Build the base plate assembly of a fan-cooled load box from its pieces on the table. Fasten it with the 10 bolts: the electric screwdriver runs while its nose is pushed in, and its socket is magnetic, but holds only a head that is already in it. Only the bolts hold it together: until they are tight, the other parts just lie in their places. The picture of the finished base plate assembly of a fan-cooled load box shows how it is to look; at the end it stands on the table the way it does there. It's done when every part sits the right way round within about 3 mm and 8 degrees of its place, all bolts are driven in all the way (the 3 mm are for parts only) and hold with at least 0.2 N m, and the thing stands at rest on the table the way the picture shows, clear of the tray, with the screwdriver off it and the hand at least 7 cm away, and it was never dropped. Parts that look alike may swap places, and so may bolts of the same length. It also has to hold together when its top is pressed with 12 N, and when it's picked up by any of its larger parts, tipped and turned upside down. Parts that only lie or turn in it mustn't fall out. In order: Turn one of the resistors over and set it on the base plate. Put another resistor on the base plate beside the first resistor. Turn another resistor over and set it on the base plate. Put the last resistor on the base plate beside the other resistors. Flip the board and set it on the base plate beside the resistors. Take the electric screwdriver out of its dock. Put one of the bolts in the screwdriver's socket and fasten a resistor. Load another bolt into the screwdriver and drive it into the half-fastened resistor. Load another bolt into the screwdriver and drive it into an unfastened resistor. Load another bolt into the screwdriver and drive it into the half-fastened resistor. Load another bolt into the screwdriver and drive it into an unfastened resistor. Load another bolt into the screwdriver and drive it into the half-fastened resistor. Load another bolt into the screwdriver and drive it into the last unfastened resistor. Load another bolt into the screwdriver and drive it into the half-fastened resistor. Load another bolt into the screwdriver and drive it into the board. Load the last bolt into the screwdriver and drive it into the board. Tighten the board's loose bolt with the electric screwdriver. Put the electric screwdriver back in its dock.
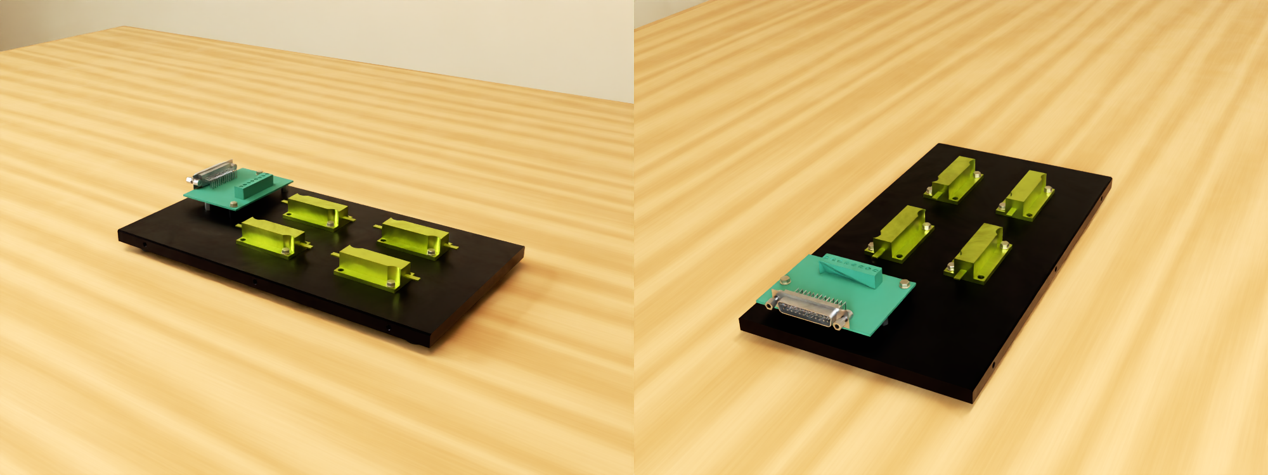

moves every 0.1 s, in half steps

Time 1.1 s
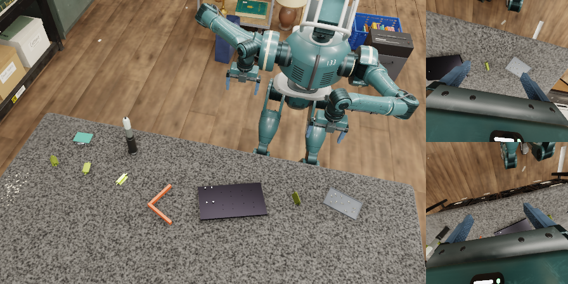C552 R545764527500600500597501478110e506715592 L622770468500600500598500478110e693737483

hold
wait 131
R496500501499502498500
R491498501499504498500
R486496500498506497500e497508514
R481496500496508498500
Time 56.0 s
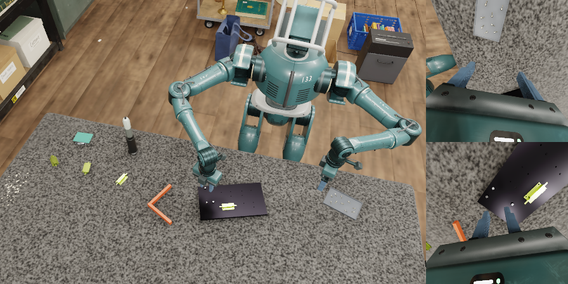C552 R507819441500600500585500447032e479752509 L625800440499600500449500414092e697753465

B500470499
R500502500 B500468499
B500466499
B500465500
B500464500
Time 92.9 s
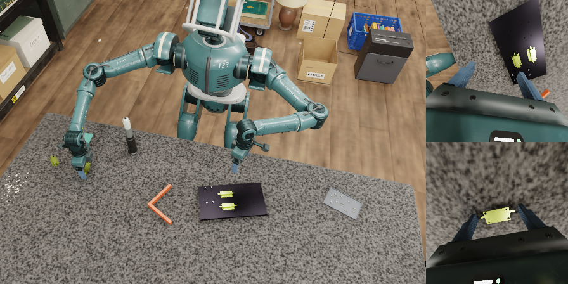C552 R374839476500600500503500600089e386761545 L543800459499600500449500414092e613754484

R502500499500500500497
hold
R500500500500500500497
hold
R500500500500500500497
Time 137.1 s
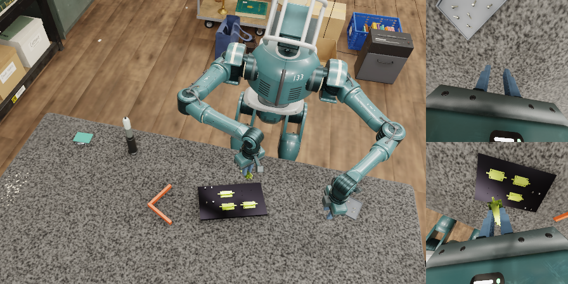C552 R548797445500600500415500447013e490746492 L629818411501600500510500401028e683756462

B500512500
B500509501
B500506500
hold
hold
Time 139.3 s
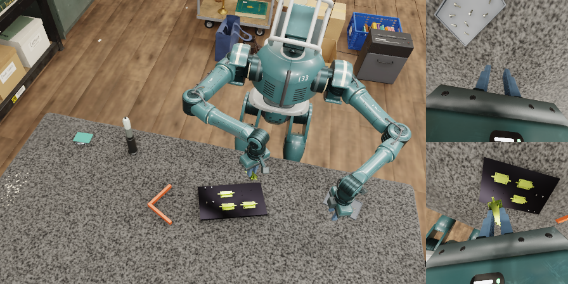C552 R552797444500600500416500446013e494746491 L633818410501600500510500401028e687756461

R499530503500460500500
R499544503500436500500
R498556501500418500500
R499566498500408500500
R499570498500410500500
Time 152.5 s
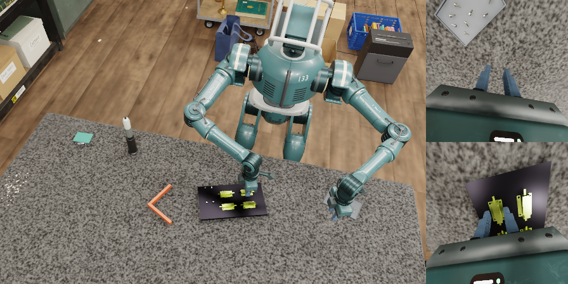C552 R552832444502600501510501401028e495764492 L633817410501600500510500401028e687756461

R501444502
R494426506500500500540
R477420515500500500540
R457428526500500500540
R438442536501500502540
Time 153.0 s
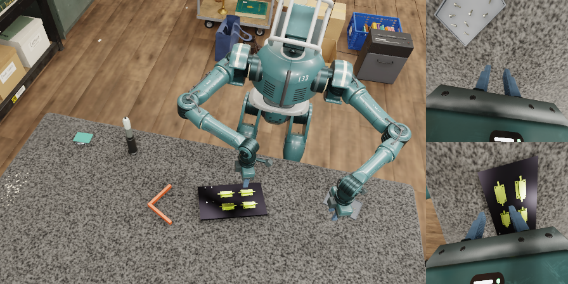C552 R545813448502600500510500401056e489755496 L633818410501600500510500401028e687756461

R427454546501500502540
R421460552501500502539
R423462551
R425462547
R435464540501500502500
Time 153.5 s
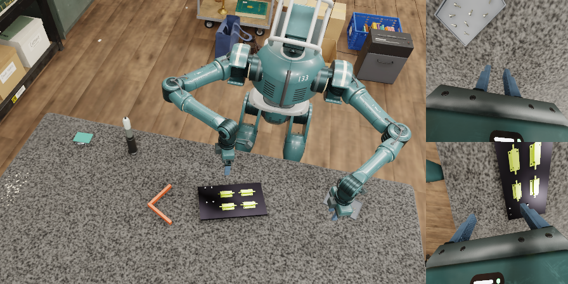C552 R525802461501600500510500401100e473750513 L633818410501600500510500401028e687756461

R455474527
R474486515
R490496507
hold
hold
hold
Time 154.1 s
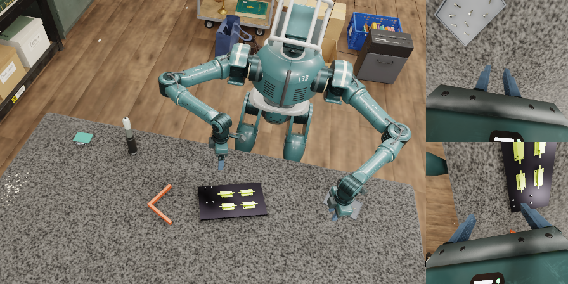C552 R520799464500600501510501401100e469749519 L633818410501600500510500401028e687756461

hold
B500498500
B500495500
B500490500
B500485500
B500480501
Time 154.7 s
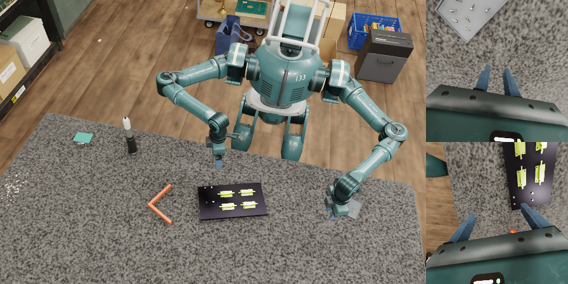C552 R517799465500600501510501401100e466749520 L630818411501600500510500401028e683756462

B500476501
B500472501
B500469501
B500466501
B500465501
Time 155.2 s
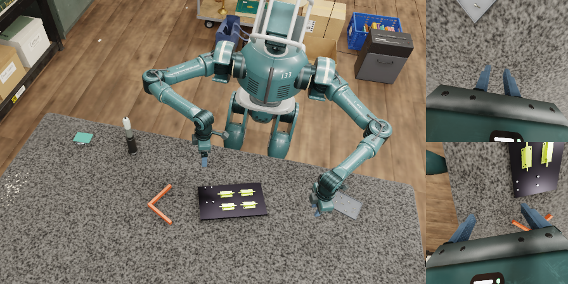C552 R502799469500600501511501401100e451749523 L615818415501600500510500401028e669756466

B500463501
B500463501
B500463501
B500463501
B500464501
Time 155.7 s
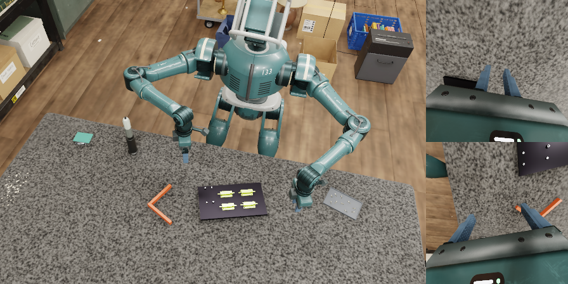C552 R485799472500600501511501401100e431749527 L598818419501600500511500401028e650756471

B500466500
B500469500
B500472501
B500476501
B500480501
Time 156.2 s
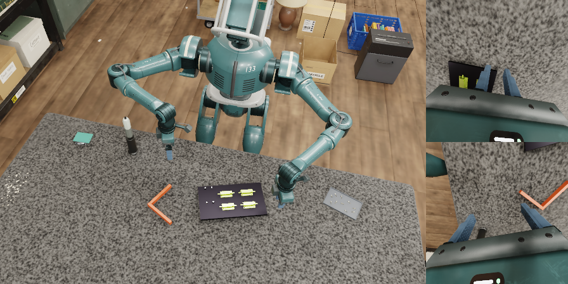C552 R468800476500600501511501401100e416749531 L582817423501600500511500401028e634756475

B500485500
B500489500
B500494500
hold
hold
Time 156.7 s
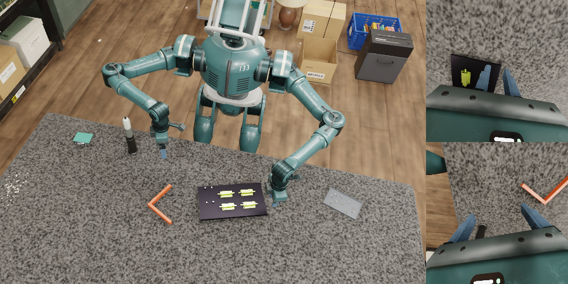C552 R462800478500600501511501401100e411749532 L576817425501600500511500401028e629756476

hold
hold
hold
hold
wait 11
R500486500
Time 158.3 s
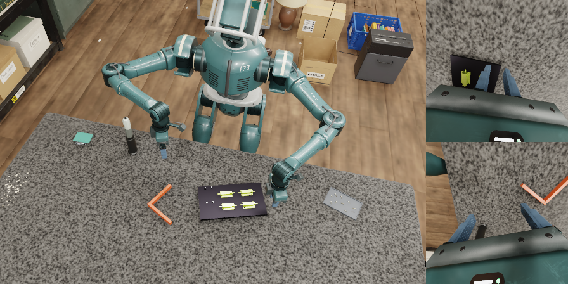C552 R463799477500600501511501401100e411749532 L576818425501600500511500401028e629756476

R500468500
R502438499
R503412501
R501400502
R498400501
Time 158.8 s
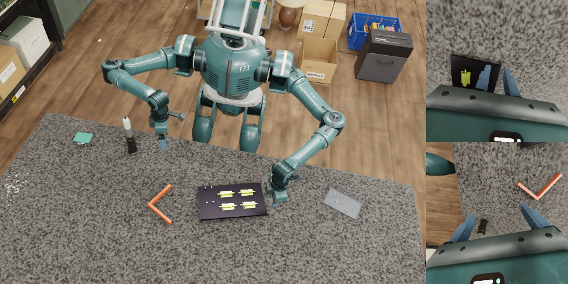C552 R463782478500600500511500401100e412742531 L576818425501600500511500401028e629756476

R483416507500510500500e501460509
R462438515500520500500e490460533
R434466527500534500500
R412486537500544500500
R399498540500550500500e466512580
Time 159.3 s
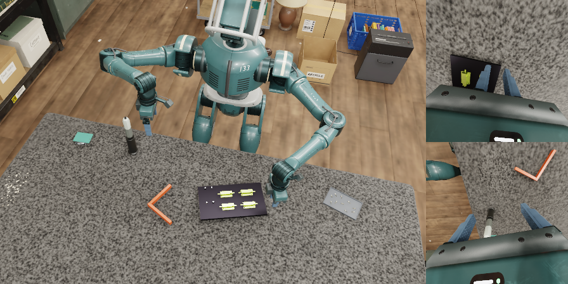C552 R450767483500600500488500401100e408736541 L576818424501600500511500401028e629756476

R397502539500552500500
R397504536501550502500
R398506534501550502500
R402504536500552500500
R404502539500552500500
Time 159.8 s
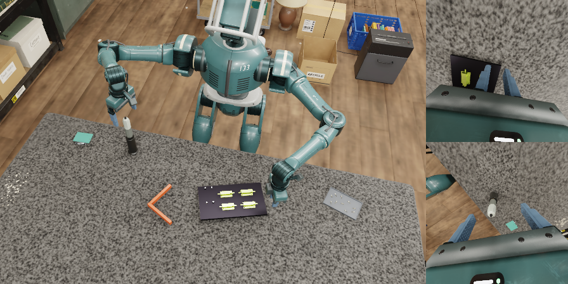C552 R425768492501600500448500415100e402741560 L576818425501600500511500401028e629756476

R405500541501550502500
R403498542501550502500
R401496539501552502500
R398496538500552500500
R400498537500550500500
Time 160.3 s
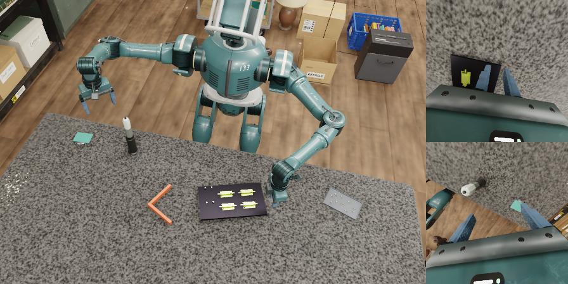C552 R399768503501600500414501449100e402745572 L576817425501600500511500401028e629756476

R399498543501550502500e501498523
R398498541501550502500
R397498539501550502500
R400506534501548502500
R409512529499546503500e502490492
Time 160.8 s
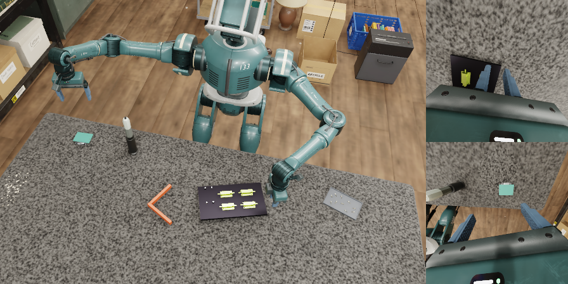C552 R371767515502600500400502494100e402745574 L576818425501600500511500401028e629755476

R434538520499534503500 Le500506500
R463566510499520503500
R485590503
R497598495
R501602497500500500500
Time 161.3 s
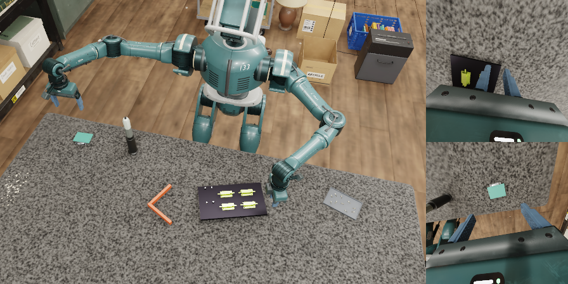C552 R359786518501600500401501516100e402748577 L576817425501600500511500401028e629756476

R502604499
R502606503
R502606503
R502602503
R498600501
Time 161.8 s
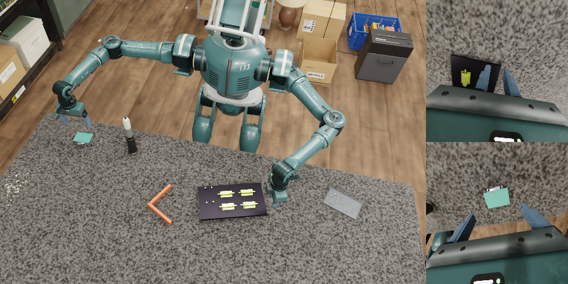C552 R360815519501600501401501516100e402750579 L576817425501600500511500401028e629756476

R497582499
R499558498
R502532499
hold
R500500500
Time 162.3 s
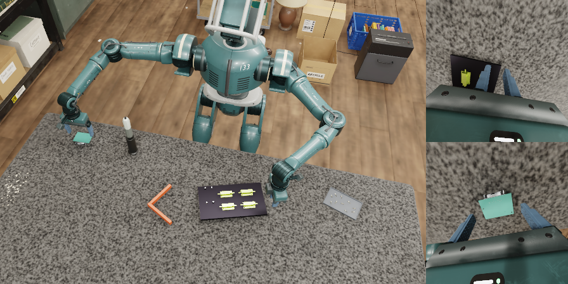C552 R360828519501600500401501516100e402752576 L576818425501600500511500401028e629756476

hold
hold
R500500500
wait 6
R500506500
R502516499
R503530498
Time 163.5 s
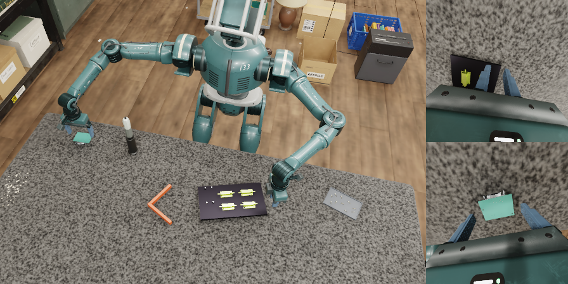C552 R360831519501600500401501516100e402752576 L576818425501600500511500401028e629756476

R504540499
R502540499498500501500
R502530499
R502518499
R500508500
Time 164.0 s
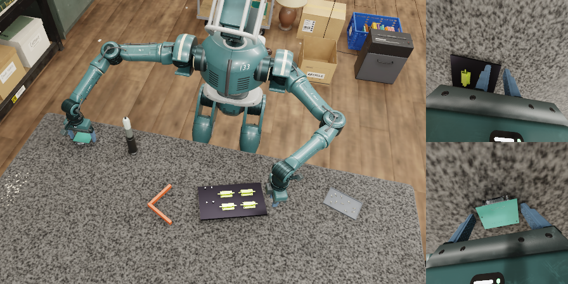C552 R360839518500600500401500516100e401754573 L576818425501600500511500401028e629756476

hold
hold
R500500500500500500497
hold
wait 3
R500500500500500500497
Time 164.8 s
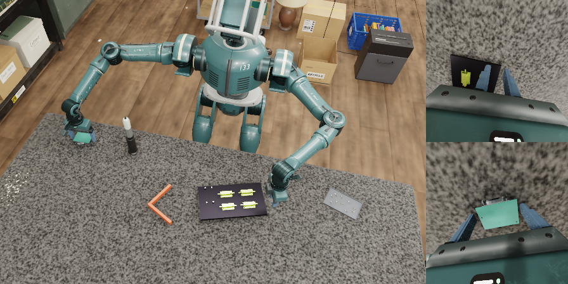C552 R360839518500600500401500516094e402754573 L576818425501600500511500401028e629756476

hold
R500500500500500500497
hold
R500500500500500500497
hold
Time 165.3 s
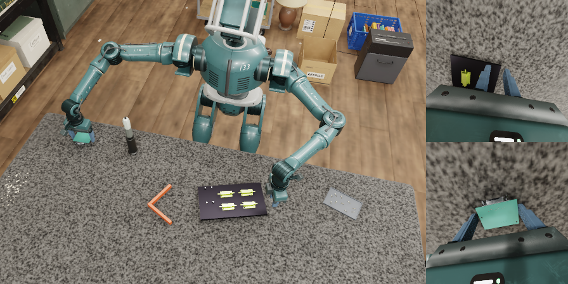C552 R360839518500600499401500516088e402754573 L576818425501600500511500401028e629756476

R500500500500500500497
hold
R500500500500500500497
hold
R500500500500500500497
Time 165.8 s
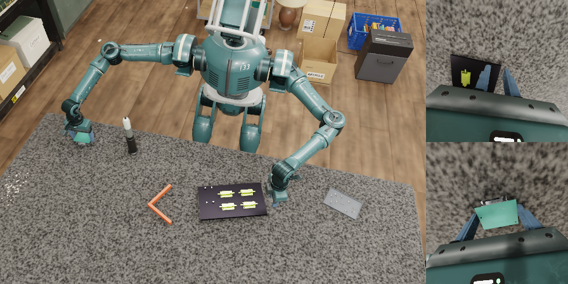C552 R360839518500600500401500516082e402754573 L576818425501600500511500401028e629756476

hold
R500500500500500500497
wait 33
L500500500500500500504
R500490500 L492492505501504504500
R498474501 L481482515502512513500
R500448500 L467464529504524528500
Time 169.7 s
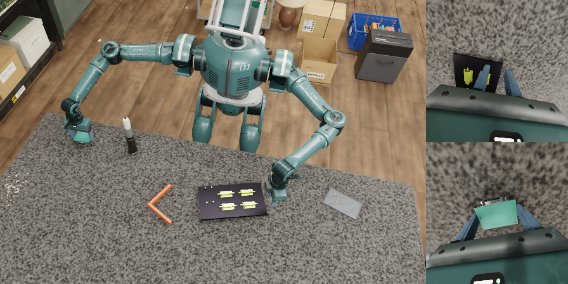C552 R360836518500600500401500516080e402753574 L574816426497600500507501400032e630756477

R503422501 L452446544506536542500
R503404501 L442432550502544551500
R501396502 L436426552499546556500
R500394500 L433424551495544558500
R499394498 L433422551491542559500
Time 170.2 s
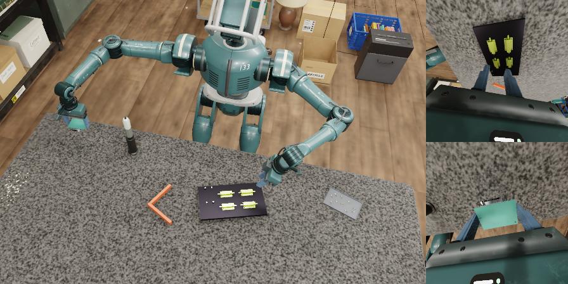C552 R360811519500600499401500516080e402750581 L559798439455589510469495405032e639756483

R501394497 L436418549486540559500
R502396496 L439416550483538561500
R502396496 L444416549479534562500
R501396497 L444416549477530563500
R502400499 L443416547472524564500
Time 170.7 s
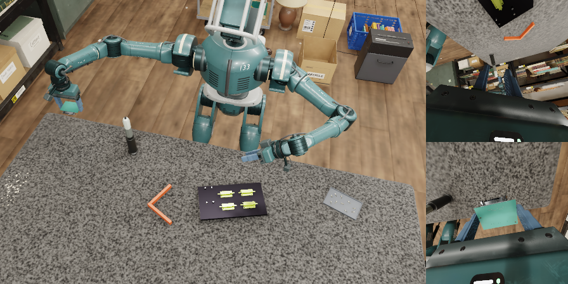C552 R361782518500600499401500516080e402748578 L543776452418554519453456423032e644761488

R504406499502498499500 L437418546471520565500
R516426495499496496500e499474477 L444428542474516558500
R531456489499494491500e501470494 L454442532476510547500
R540474488498492489500e502472503 L463450527479506540500e489534498
R553482482496490486500e503478505 L467456526483506535500
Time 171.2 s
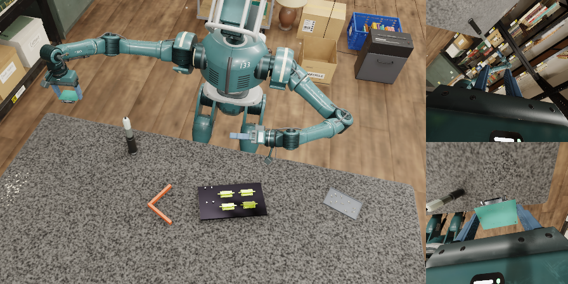C552 R366767516505600499401505512080e402742574 L529758462404515522475421444032e643769490

R581474473492486477500 L472460523486504530500
R607470463490482471500e503478505 L483468518488502522500
R608484465490480471500 L494488509495500511500
R605486462490482471500
R603488464489482472500
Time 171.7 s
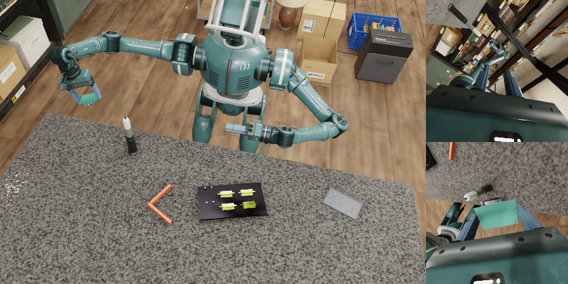C552 R391762508528596494404528496080e402739574 L525751466403501523487414450032e640774489

R604488465486482471500
R607490466486482471500
R606492464486484471500
R603490464483484470500
R601488465481484472500
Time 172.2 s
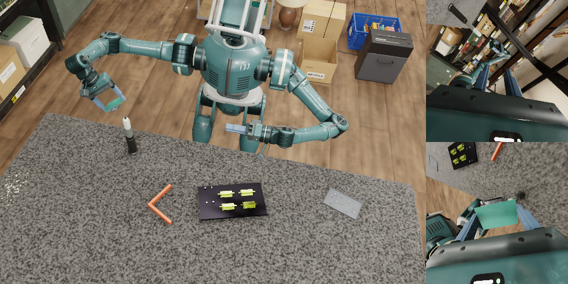C552 R416759499550586489415547478080e402740573 L525752466403501523487414450032e640774489

R602486466481486472500e501496494
R604486465481486472500
R604488465480486473500
R601490465480488473500
R597488462477488472500
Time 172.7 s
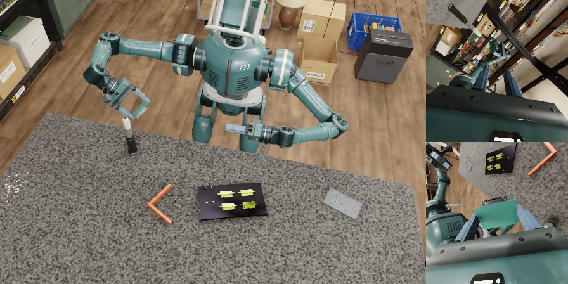C552 R446756489573566485435562456080e402739570 L525752466403501523487414450032e640775489

R597486462477490472500e502490477
R600488463477490472500
R600488466475490473500
R600490466475492473500
R601488465475494473500
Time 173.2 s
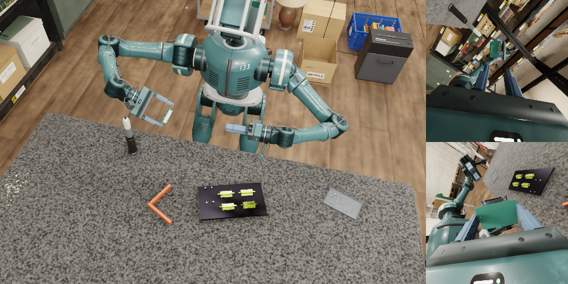C552 R472753480588543481456564437080e403737562 L525752466403501523487414450032e640775489

R603488464475494473500e508496447
R603488464475496473500
R604486465475496473500
R601484467474498474500
R599486468475498476500
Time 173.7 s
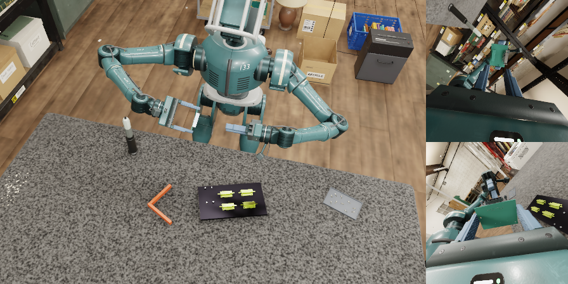C552 R500750471596517480474557422080e406739545 L525752466403501523487414450032e640775489

R585488473479500478500
R562492481483500482500e519530452
R536494489490500488500
R514496493494502494500
R503498498
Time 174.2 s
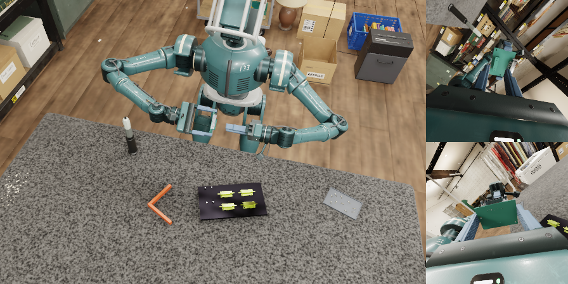C552 R514747467598502479481549415080e410745533 L525752466403501523487414450032e640775489

hold
hold
hold
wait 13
L497500502
L489502505
